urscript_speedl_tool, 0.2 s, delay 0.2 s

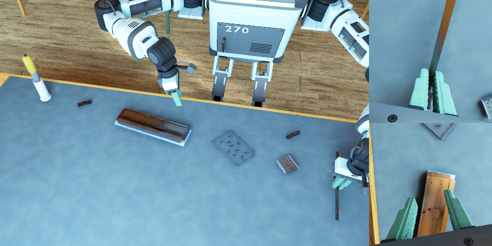R -29 820 814, 25 97 -4, 1 -4 -100, 41. L 520 967 535, -10 99 4, -95 -10 30, 8. Base. Camera 1013, -1 76 65, 100 1 0

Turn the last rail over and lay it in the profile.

speedl(in_tool([0.161, -0.002, 0.105, -0.01, 1.01, 0.54]), a=5) # right
rq_move(160) # right
speedl(in_tool([-0.105, 0.211, 0.001, -1.05, -0.02, -0.42]), a=5) # left
rq_move(255) # left
set_base([0.000, 0.000, 0.00])
